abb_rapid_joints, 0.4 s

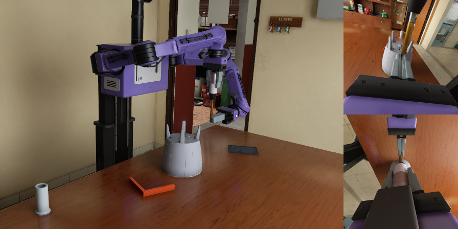R joints 103 10 97 77 56 127 113, 495 30 358, 0 -1 -100, 100 2 0, 35. L joints 97 33 42 82 53 -74 66, 501 41 194, -17 -98 -12, -99 17 0, 3. Torso joints 772. Base. Camera 1288 -1297 619, -59 77 -26, 79 62 4
T_ROB_R: MoveAbsJ [103.0,9.6,96.6,77.2,55.7,126.7,113.4], vmax, fine, tool0;
T_ROB_R: g_MoveTo 35.4;
T_ROB_L: MoveAbsJ [97.3,33.0,41.8,82.3,52.8,-74.2,66.3], vmax, fine, tool0;
T_ROB_L: g_MoveTo 2.7;
Set_torso [772.4];
Set_base [0.0,0.0,0.0];

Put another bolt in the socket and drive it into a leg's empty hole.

T_ROB_R: MoveAbsJ [103.2,9.5,96.6,77.0,55.9,126.8,113.2], vmax, fine, tool0;
T_ROB_R: g_MoveTo 25.6;
T_ROB_L: MoveAbsJ [91.7,33.0,45.6,79.0,56.6,-80.2,66.4], vmax, fine, tool0;
T_ROB_L: g_MoveTo 5.3;
